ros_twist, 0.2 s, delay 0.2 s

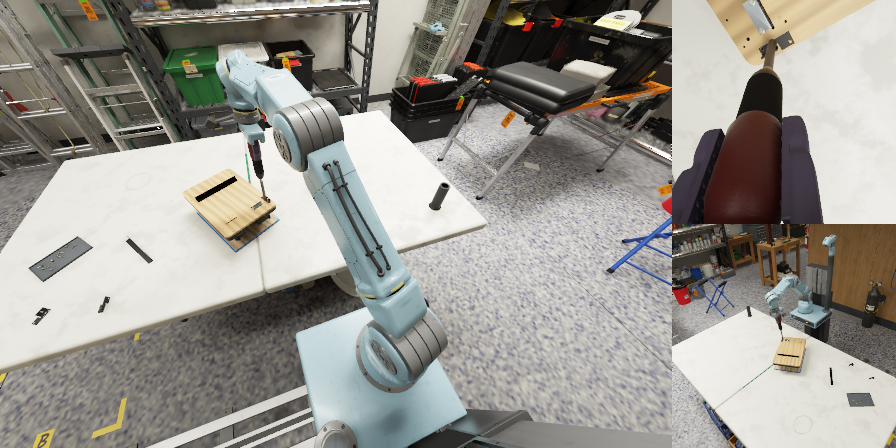R 656 194 281, -7 13 -99, 98 20 -4, 34. Base. Camera 11 159 672, 59 -21 -78, -34 -94 0

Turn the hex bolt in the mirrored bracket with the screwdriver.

twist: {linear: {x: 0.000, y: -0.001, z: 0.007}, angular: {x: 0.00, y: 0.00, z: 0.00}}
gripper: {position: 0.025}
cmd_vel: {linear: {x: 0.000, y: 0.000}, angular: {z: 0.00}}
